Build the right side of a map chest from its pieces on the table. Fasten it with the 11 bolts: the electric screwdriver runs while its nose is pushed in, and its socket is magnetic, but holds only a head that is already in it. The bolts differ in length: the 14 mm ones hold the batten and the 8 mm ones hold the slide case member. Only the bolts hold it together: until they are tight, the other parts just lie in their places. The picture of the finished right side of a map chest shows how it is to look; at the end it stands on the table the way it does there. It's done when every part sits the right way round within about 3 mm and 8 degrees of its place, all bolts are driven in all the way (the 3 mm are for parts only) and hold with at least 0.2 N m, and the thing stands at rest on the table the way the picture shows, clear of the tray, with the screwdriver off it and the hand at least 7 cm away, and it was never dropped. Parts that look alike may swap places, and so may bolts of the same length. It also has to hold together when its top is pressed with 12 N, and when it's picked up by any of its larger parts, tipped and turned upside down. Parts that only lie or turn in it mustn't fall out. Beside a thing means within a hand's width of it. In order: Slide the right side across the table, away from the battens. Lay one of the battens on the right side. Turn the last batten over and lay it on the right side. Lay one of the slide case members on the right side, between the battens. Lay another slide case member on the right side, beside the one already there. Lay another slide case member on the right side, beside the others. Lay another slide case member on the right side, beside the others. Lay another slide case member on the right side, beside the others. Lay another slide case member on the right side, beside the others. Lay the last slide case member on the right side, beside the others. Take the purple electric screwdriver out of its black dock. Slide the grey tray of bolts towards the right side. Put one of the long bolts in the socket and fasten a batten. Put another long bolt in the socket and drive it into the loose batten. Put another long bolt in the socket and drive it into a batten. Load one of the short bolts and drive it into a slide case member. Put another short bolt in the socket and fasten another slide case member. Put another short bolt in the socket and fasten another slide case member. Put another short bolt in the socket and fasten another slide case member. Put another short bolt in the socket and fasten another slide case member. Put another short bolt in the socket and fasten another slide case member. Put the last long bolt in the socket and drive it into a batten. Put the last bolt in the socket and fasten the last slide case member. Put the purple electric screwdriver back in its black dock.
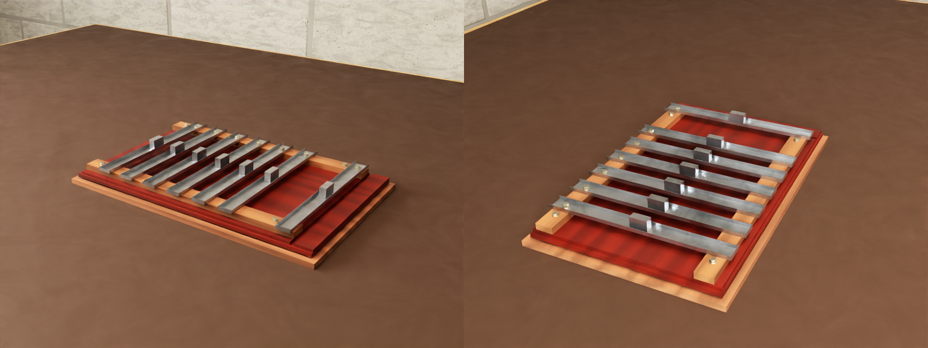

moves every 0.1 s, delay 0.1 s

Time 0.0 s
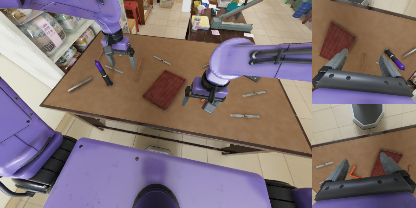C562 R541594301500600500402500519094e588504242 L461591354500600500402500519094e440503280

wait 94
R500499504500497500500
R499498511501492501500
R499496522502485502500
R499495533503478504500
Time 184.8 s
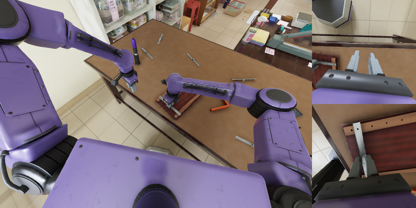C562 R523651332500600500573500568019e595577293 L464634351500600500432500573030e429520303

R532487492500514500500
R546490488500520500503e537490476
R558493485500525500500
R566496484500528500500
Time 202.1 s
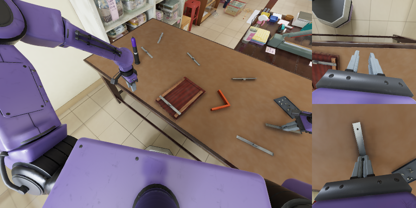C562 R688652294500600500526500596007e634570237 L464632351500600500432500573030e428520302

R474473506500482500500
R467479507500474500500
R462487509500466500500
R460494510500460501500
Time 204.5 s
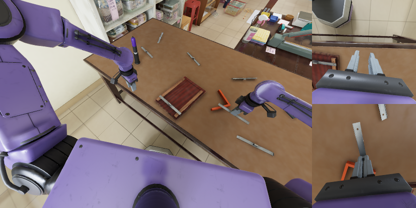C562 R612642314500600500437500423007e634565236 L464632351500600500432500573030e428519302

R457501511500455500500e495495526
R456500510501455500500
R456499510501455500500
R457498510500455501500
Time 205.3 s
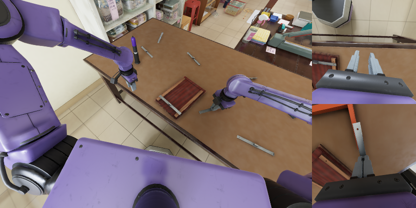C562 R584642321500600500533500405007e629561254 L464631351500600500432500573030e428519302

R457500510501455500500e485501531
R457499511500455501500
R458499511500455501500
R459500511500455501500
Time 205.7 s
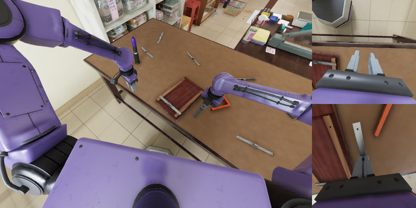C562 R570643324500600500574500433007e624561264 L464632352500600500432500573030e428519302

R458500511501454501500e480506529
R458500512501455501500
R457499512501455500500
R457499512500455500500e475508528
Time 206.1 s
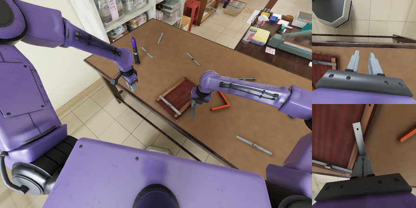C562 R556643328500600500598500478007e618563274 L464633351500600500432500573030e428520302

R457498511500455500500
R457500510500455500500
R458501510501456501500e473511523
R458503509501459501500
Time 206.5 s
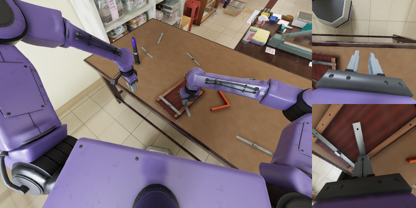C562 R543643332500600499596500529007e609565283 L464633351500600500432500573030e428520302

R462504508500465501500
R466506508500472500500
R474507506500481500500e480512513
R481508504501489500500
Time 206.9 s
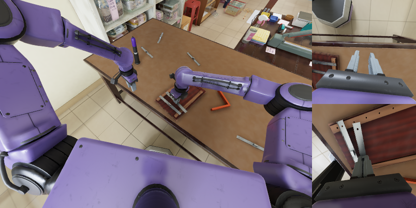C562 R531644335500600499578500563007e600568290 L464632351500600500432500573030e428519302

R489506502
hold
hold
hold
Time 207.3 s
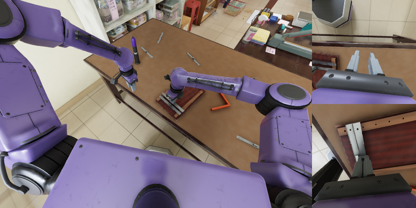C562 R527646335500600500574500568007e596571292 L464632351500600500432500573030e428519302

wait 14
R501500501
R502500503
R504502505
R505504507
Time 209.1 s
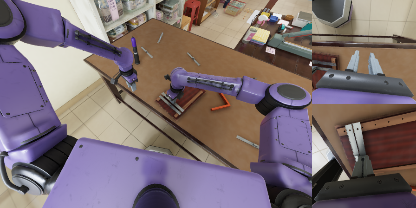C562 R527646336500600500574500568007e596571292 L464632351500600500432500573030e428519302

R505507507
R504508506
R503509503
R502508501
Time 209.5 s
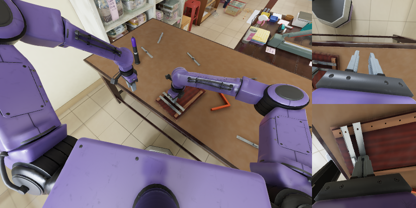C562 R529648338500600500574500568007e596572292 L464632351500600500432500573030e428519302

R501506500
R501504500
hold
R500501500
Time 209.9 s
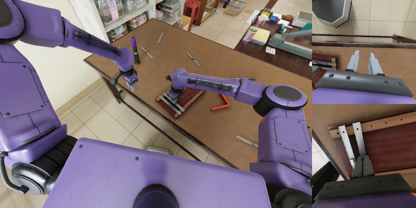C562 R529650338500600500574500568007e596573292 L464632351500600500432500573030e428519302

hold
hold
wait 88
R500501500500500500515 L500500500500500500508
R500501500500500500512 L496498502501499500500
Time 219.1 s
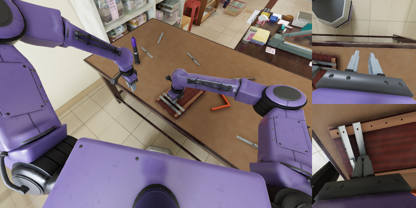C562 R529650338500600500574500568007e596573293 L464632352500600500432500573031e428519302

L491495504502498499500
L480489509505497498500
L470484515507495497500
R499497500 L458478521510493496500
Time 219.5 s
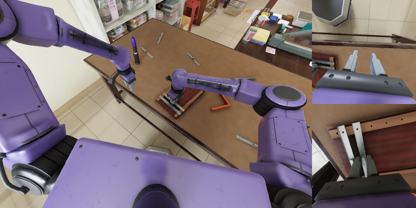C562 R529650338500600500574500568019e596573292 L460630353501600503430498572038e426519301

R499495500 L449475525511491495500
R503491500500501500500 L445473526512490494500
R508487498500503500500 L443472526513490494500
R518483496500508500500 L443471527513490493500
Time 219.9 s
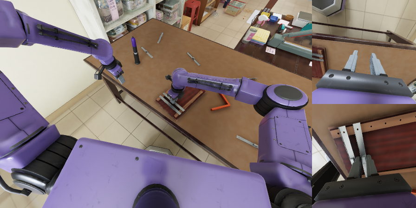C562 R529649338500600500574500567019e596572292 L445622361506599515424495564038e416516293

R527481494499513500500e523488486 L444471528513491493500e458507473
R539480492499518500500 L443470527513491492500
R549481490499523500500 L442470526513491492500
R556482489500526500500e540487467 L441470526512490492500
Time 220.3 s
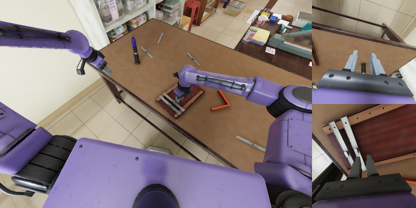C562 R538643336500600500583500556019e602569289 L426613370512595530417493555038e402518284

R560483489500528500500 L441470528512490492500e471517481
R562483488500529500500 L442470530512491491500e484510489
R563484489499529500500 L443470531512491491500e492506494
R559485490499527500500 L446471529512492491500e496504498
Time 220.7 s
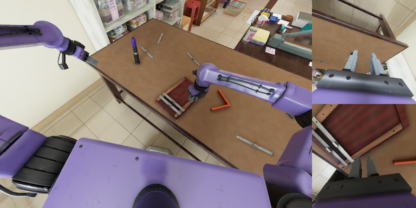C562 R557637333500600501596500528019e615565277 L407603379518588544411495545038e392523278

R553488491499524500500 L452472525511492492500
R541491493499519500500 L461478520508494493500
R530493495500514499500 L471484516506496495500
R518496498500508499500 L481492510504497497500
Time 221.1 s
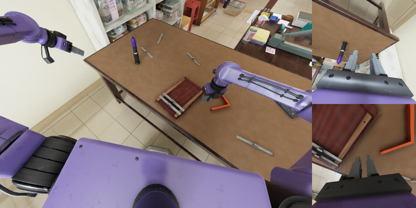C562 R573633330499600500600501502019e624563265 L392594387521581555407499538038e389526277

R509498499
L497498502
hold
L500499500500500500500
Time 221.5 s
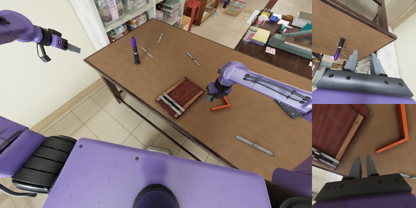C562 R577632330500600500600500497019e625562262 L389593389522579557407500536038e387528277

hold
hold
hold
B500500499
R502500499500501500500 L503500502 B500500495
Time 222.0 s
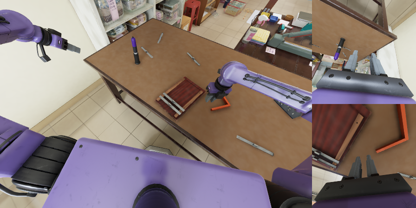C562 R577632330500600500600500497019e625562263 L389593389522579557407500536038e387528277

R505500496500502500500 L508500505500501500500 B500500488
R510500493500503500500 L515500510500503500500 B500500479
R514500490500504500500 L522499513500504500500 B500500472
R516500488500504500500 L526499515500504500500 B500500465
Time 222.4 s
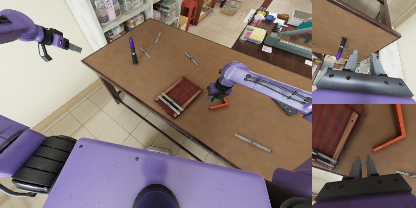C562 R578632329500600500600500496019e626562261 L391593390523579557407500537038e388528279

R516500488500504500500 L526499515500504500500 B500500459
R515500487500504500500 L525500514500504500500 B500500452
R515500488500504500500 L524500513500504500500 B500500446
R514500488500504500500 L525500513500504500500 B500500440
